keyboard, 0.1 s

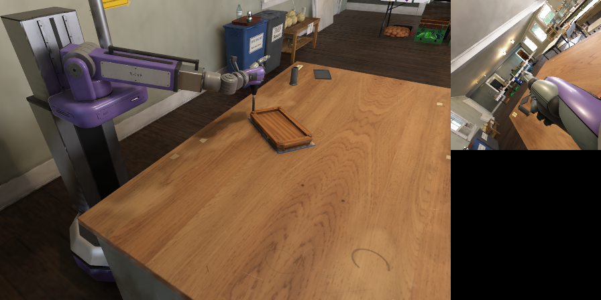R 128 455 1296, 7 3 100, 100 2 -7, 0, tips 63 96 80, 22 33 71, 5 32 73, -11 32 74, -28 43 76. Base. Camera 698, -1 58 82, 100 2 0

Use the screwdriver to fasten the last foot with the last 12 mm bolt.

-
